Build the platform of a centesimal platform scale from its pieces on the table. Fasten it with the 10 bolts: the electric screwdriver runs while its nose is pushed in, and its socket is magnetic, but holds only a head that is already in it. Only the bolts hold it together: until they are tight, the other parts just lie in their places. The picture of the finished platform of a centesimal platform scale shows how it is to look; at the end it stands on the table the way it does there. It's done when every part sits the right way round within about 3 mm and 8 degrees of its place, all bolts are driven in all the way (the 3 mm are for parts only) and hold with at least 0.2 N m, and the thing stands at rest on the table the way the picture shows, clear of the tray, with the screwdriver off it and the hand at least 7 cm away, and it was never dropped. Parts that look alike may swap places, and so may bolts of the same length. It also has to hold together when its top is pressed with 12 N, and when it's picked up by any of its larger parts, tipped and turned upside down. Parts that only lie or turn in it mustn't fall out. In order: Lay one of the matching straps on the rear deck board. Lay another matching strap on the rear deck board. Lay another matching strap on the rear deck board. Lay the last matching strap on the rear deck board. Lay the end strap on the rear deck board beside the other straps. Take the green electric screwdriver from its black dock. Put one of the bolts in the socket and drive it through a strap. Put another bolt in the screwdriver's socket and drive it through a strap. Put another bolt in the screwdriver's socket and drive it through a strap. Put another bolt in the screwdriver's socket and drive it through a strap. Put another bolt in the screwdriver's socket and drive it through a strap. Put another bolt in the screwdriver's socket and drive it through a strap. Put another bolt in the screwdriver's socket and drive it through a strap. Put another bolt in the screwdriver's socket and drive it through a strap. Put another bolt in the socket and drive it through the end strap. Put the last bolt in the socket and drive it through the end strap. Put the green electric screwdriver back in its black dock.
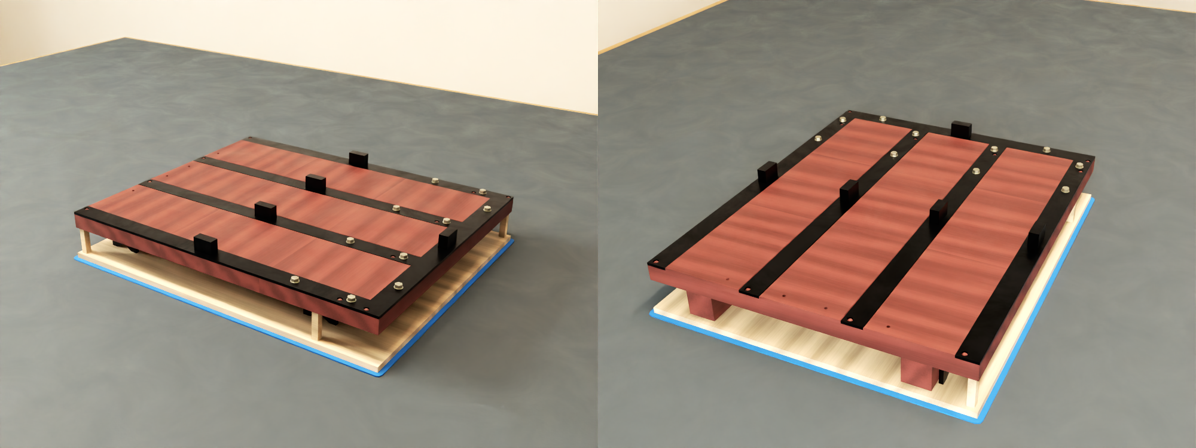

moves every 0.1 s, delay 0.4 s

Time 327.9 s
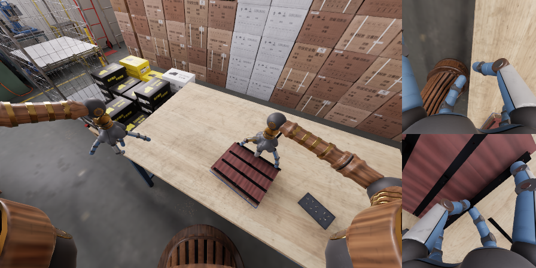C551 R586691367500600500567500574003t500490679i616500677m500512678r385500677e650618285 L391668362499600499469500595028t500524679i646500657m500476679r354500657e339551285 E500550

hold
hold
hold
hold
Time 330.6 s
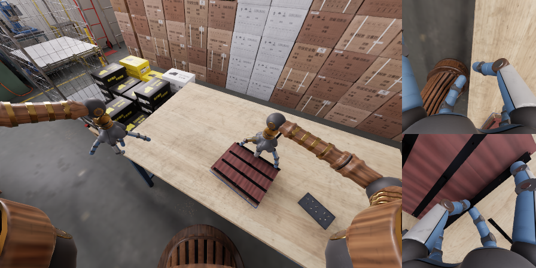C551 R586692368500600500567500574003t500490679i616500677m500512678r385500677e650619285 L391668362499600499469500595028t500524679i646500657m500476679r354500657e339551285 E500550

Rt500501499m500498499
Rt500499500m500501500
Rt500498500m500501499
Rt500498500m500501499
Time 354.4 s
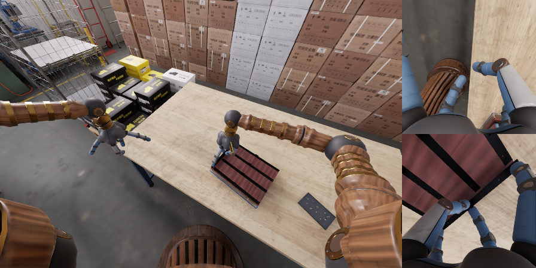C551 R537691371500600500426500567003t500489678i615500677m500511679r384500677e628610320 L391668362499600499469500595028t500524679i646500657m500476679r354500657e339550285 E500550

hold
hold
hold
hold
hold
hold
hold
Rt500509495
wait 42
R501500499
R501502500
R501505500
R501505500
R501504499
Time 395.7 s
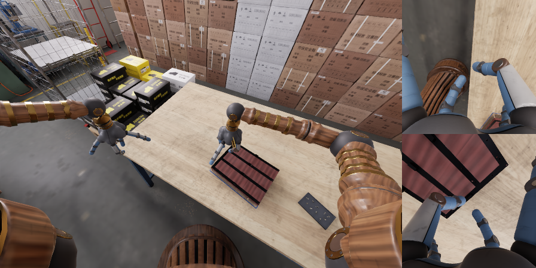C551 R538680371500600500426500567028t500476679i646500658m500524678r354500658e630605321 L391668362499600499469500595029t500524679i645500658m500476679r354500657e339550285 E500550

Lt500521494
Lt500509497
hold
hold
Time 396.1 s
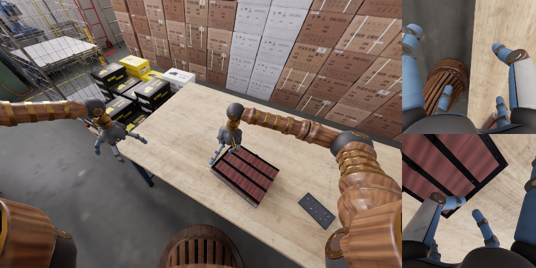C551 R538680371500600500426500567028t500476679i646500658m500524678r354500658e630605321 L391668362499600499469500595174t500596683i615500677m500403683r385500676e339550285 E500550

hold
Lt500499500
Rt500497502m500503502
Rt500478507m500522507
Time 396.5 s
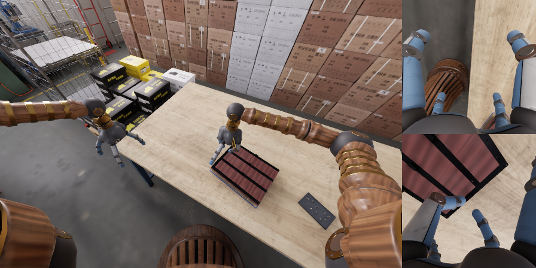C551 R538680371500600500426500567028t500476679i646500658m500524678r354500658e630605321 L391668362499600499469500595196t500610679i611500678m500391679r390500679e339550285 E500550

Rt500454508m500553508
Rt500434502m500572501
Rt500444496m500563494
Rt500460492m500539492
Rt500479493
Rm500506497
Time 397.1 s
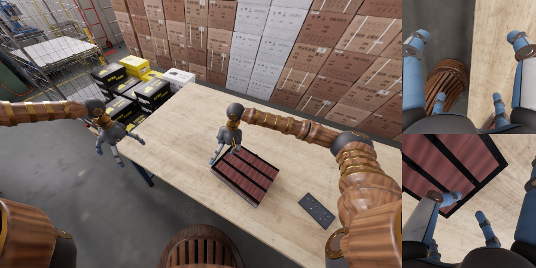C551 R538680371500600500426500567073t500453686i646500658m500545686r354500658e630605321 L391668362499600499469500595196t500609679i611500678m500391679r390500679e339550285 E500550

hold
Rt500499500
Rt500501501
hold
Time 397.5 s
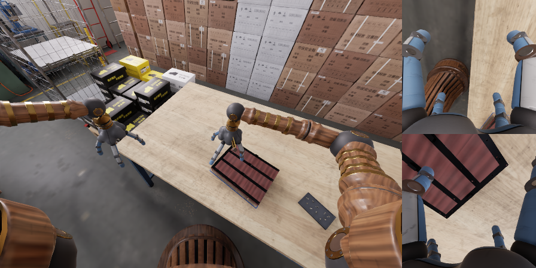C551 R538680371500600500426500567196t500392680i646500658m500608680r354500658e630605321 L391668362499600499469500595196t500609679i611500678m500391679r390500679e339550285 E500550

hold
Rt500501500
hold
hold
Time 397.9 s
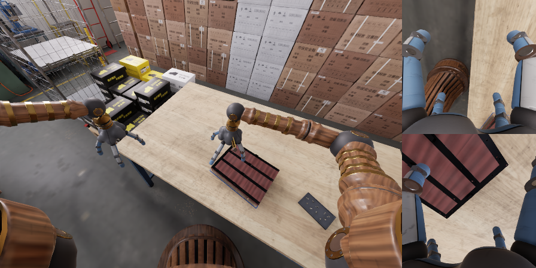C551 R538680371500600500426500567196t500389679i646500658m500609679r354500658e630605321 L391668362499600499469500595196t500609679i611500678m500391679r390500679e339550285 E500550

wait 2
Rt500501500m500498500
R501496499t500505500m500495500 L503491499500499499500
R501490499t500506500m500495500 L506481499500498498500
R504484498t500510500m500491500 L515481499499492494500
R509482497t500510500m500488500 L527488499497485488500e498509500
R516483496t500508500m500488500 L535494500495481485500
R522485495t500506500m500488500 L537498500494480484500
R526487494t500505499m500488500 L538501500493480484500e498527502
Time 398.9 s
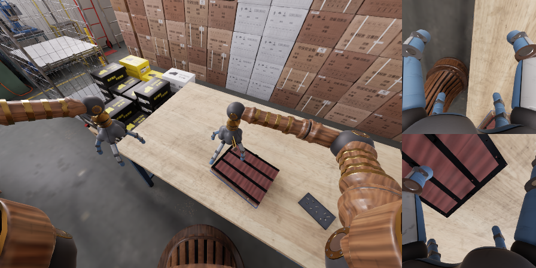C551 R538678371500600500426500567190t500395679i646500658m500605679r354500658e630604321 L392664362501600499467501595196t500609679i611500678m500391679r390500679e339548284 E500550

R527486493t500506499m500488500e518489487 L538500499492481484500
R527486493t500507500m500488500 L539500499491481484500
R527486495t500508500m500488500 L538502499490481484500e500532503
R527487494t500508500m500488500 L538504499489483484500
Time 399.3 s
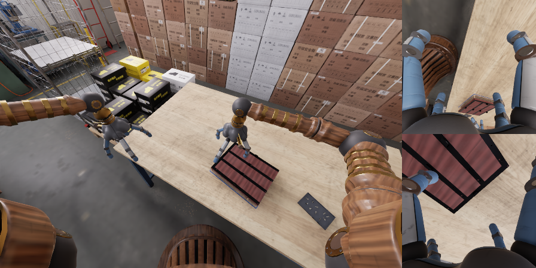C551 R544672370500600500426500567165t500406679i646500658m500591679r354500658e635601318 L407662362522598496445516582196t500610679i611500678m500391679r390500679e338556283 E500550

R528486494t500508500m500488500e516489484 L539503500488483484500e504534505
R528486494t500509500m500488500 L539501500486483484500
R527487493t500509500m500488500 L538502499485485484500e507534506
R523489494t500509500m500488500 L538503499484486485500
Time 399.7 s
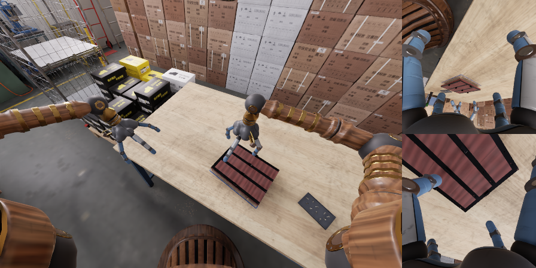C551 R556665368500600500426500567142t500415679i646500658m500576679r354500658e644596311 L425661363546589493430541559196t500610679i611500678m500391679r390500679e337566284 E500550

R520491495t500510500m500488500 L539503499484486485500e510536507
R517493495t500512500m500488500 L539504500483487485500
R514493496t500512500m500488495 L539502500482488485500e514539507
R510494497t500512500m500488490 L538502500481489485500
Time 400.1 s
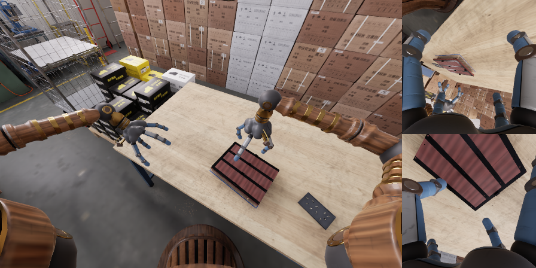C551 R568659365500600500426500567116t500426679i646500658m500561679r354500658e651592302 L442662363568573490432567529196t500610679i611500678m500391679r390500679e339581286 E500550

R507496497t500512500m500489487 L537502499480490485500e517539506
R505497498t500512498m500488489 L537503499480492486500
Rt500512493m500488494 L537504499480493486500e525550500
Rt500511489m500489497 L537503498479494486500e531561492
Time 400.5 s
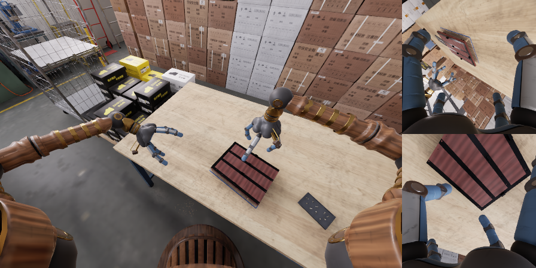C551 R576656363500600500426500567088t500440679i646500658m500547678r354500658e656590296 L460663363584553488446584495196t500610679i611500678m500391679r390500679e344596289 E500550

Rt500510488m500490499 L536502498479495486500e536562490
Rt500512491m500488499 L533503499482496488500e536553492
Rt500510495m500493500 L528503499485498490500
Rt500508498m500494500 L522501499488499492500e526528498
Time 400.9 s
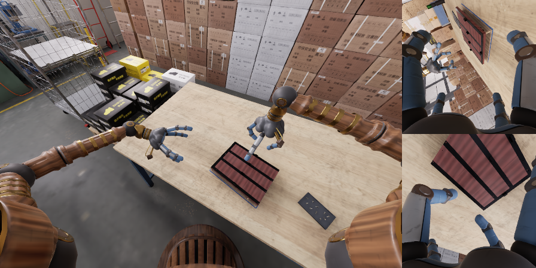C551 R578655363500600500426500567057t500456676i646500658m500531664r354500658e657589295 L477663364595529487468587462196t500610679i611500678m500391679r390500679e352615291 E500550

Rt500505499m500496499 L516500500491499493500e524526495
Rt500504500m500497500 L510500499495499496500
Rt500505500
R499499499t500506500m500499500
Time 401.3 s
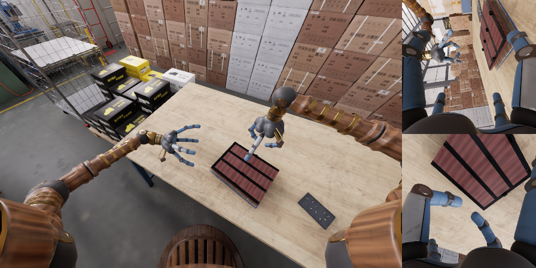C551 R578655363500600500426500567029t500470664i646500658m500519663r354500658e656589295 L492664364599507486485576437196t500610679i611500678m500391679r390500679e366637288 E500550

Rt500505500 L499499499500500500500
Rt500505500
Rt500503500
Rt500502498i499500501m500496497r501500501
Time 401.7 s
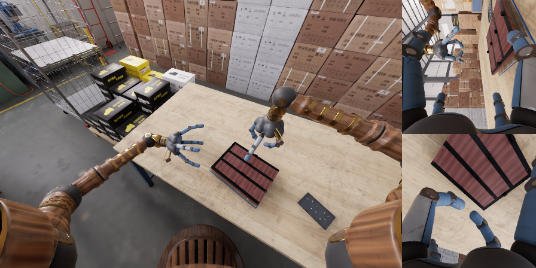C551 R578655363500600500426500567020t500476663i646500658m500515663r354500658e656589295 L497664364599500487491571430196t500610679i611500678m500391679r390500679e372644286 E500550

Rt500504496i496500504m500491494r504500504
Rt500506495i492500507m500489492r509500507
Ri491500507r509500507 B499497494
Rt500499504i504500496m500507505r496500496 B496491481
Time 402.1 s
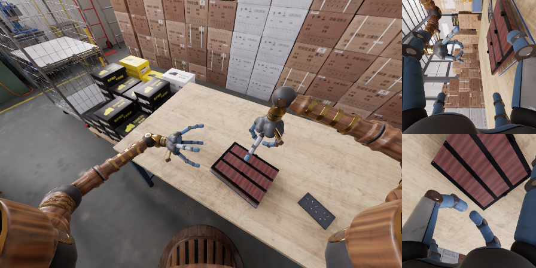C551 R578655363500600500426500567013t500483663i646500658m500515663r354500658e656589295 L497664364599500487491570430196t500610679i611500678m500391679r390500679e372643286 E500550

Ri507500494r492500493 B492483467
B489477454
B487472443
L502499498 B484468435
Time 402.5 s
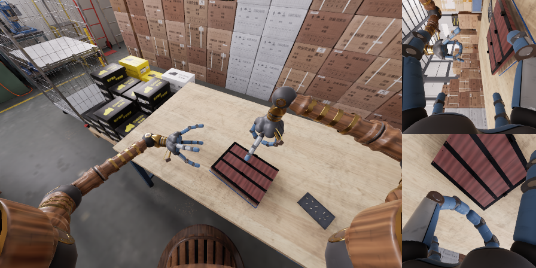C551 R578655363500600500426500567000t500488658i638500665m500505656r363500665e659589293 L497664364599500487491571430196t500610679i611500678m500391679r390500679e375643287 E500550

B483466431
B482466429
B483467429
B484468433
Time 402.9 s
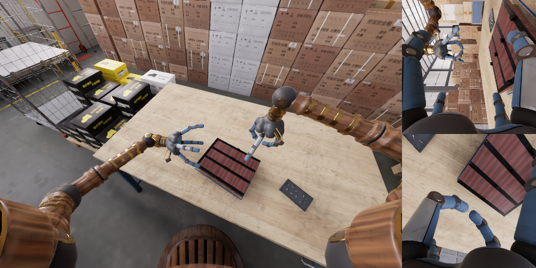C551 R578655363500600500426500567009t500485663i646500658m500514663r355500658e661589289 L497664363599500487491571430196t500610679i611500678m500391679r390500679e376643288 E500550

B486471441
B488476451
B491482462
B495489475
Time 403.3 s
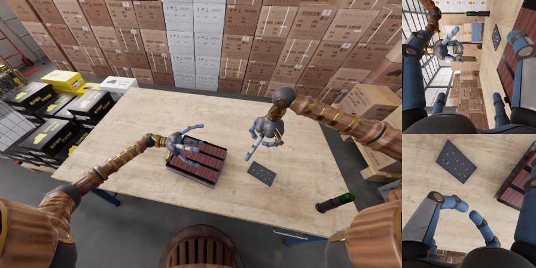C551 R577655363500600500426500567010t500485663i646500658m500514663r354500658e656589295 L497664363599500487490571430196t500610679i611500678m500391679r390500679e372643286 E500550

B498495489
R497499500500500499500 B500495491
B501490481
B502482466
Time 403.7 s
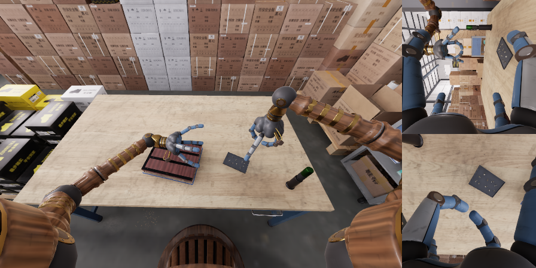C551 R577655363499600500426499567010t500485663i646500658m500514663r354500658e656589295 L496664364599500487490571430196t500610679i611500678m500391679r390500679e371644287 E500550

B502474453
B502468443
B502464435
B503462431
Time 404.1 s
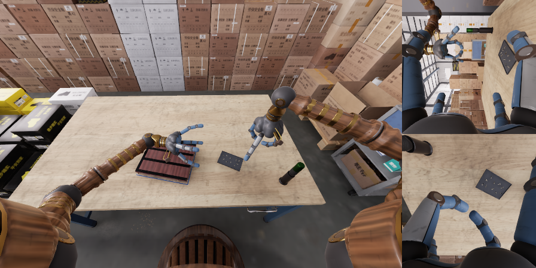C551 R578655363501600500426501567010t500485663i646500658m500514663r354500658e658589295 L497664364599499487491571430196t500610679i611500678m500391679r390500679e374643286 E500550

B502462429
R499499499 B502463430
B502465434
B502469441
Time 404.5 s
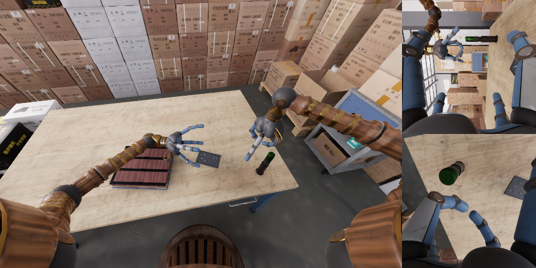C551 R578655363500600500426500567010t500485663i646500658m500514663r354500658e660589291 L497664363599500487491571430196t500610679i611500678m500391679r390500679e376643289 E500550

B501475451
B501481463
B501488477
hold
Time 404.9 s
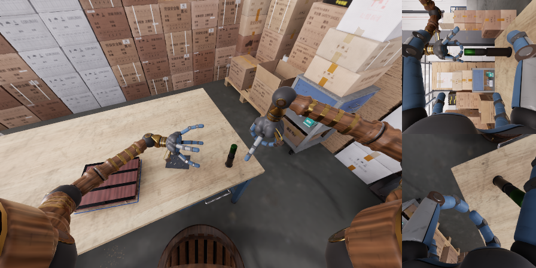C551 R577655363500600500426500567010t500485663i646500658m500514663r354500658e656589295 L497664363599500487490571430196t500610679i611500678m500391679r390500679e372643286 E500550

hold
hold
hold
hold
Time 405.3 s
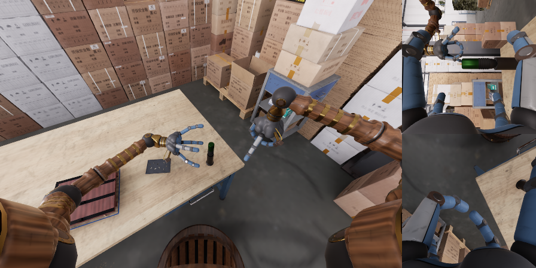C551 R577655363499600500426499567010t500485663i646500658m500514663r354500658e655589295 L496664364599500487490571430196t500610679i611500678m500391679r390500679e371643286 E500550

hold
hold
hold
hold
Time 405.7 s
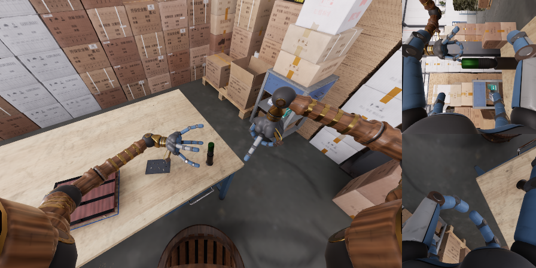C551 R578655363500600500426500567010t500485663i646500658m500514663r354500658e657589295 L497664364599500487491571430196t500610679i611500678m500391679r390500679e373643286 E500550

hold
hold
hold
hold
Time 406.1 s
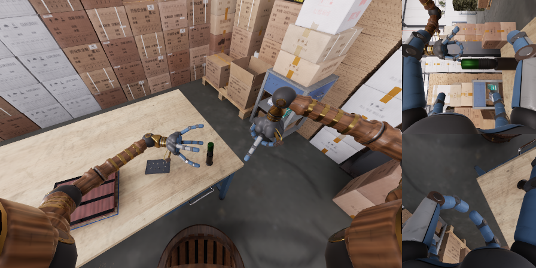C551 R578655363500600500426500567010t500485663i646500658m500514663r354500658e656589295 L497664364599500487491571430196t500610679i611500678m500391679r390500679e372643286 E500550

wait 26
L497503499
L493508500500499500500
L492510501500498500500
L493509501
L495505500
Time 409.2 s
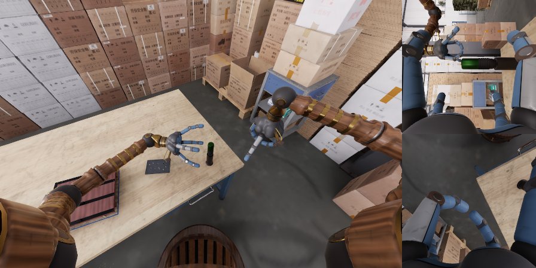C551 R578655363500600500426500567010t500485663i646500658m500514663r354500658e656589295 L497664364599500487491571430196t500610679i611500678m500391679r390500679e372643286 E500550

hold
L499500499
hold
hold
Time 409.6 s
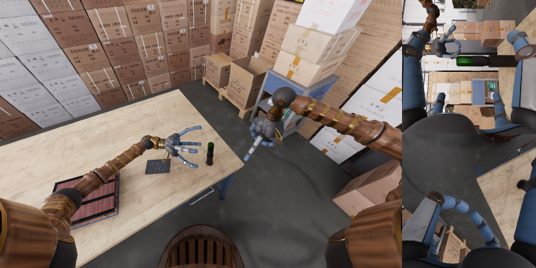C551 R578655363500600500426500567010t500485663i646500658m500514663r354500658e656589295 L494668365599500489492570430196t500610679i611500678m500391679r390500679e373645284 E500550

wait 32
L500499499t500498500i497500500m500502500r502500500
L504499499t500495500i494500500m500505500r505500500
L509499499t500493500i493500500m500507500r507500500
L514499498t500490500i490500500m500510500r510500500e505501506
L516499497t500491500i488500500m500511500r511500500
L517499498t500492500i488500500m500511500r511500500
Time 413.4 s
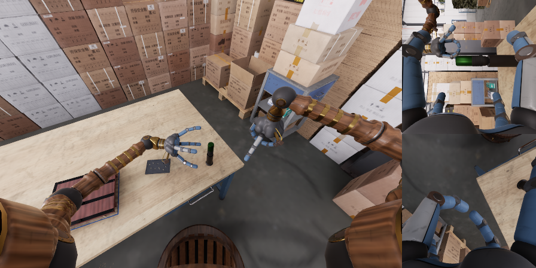C551 R578655363500600500426500567010t500485663i646500658m500514663r354500658e656589295 L494669365599500489492570430196t500608679i608500679m500392679r392500679e373645284 E500550

L517499498t500494500i488500500m500511500r511500500
L516499497t500495500i488500500m500511500r511500500e507502506
L514499497t500494500i488500500m500511500r511500500
L512499497t500493500i488500500m500511500r511500500
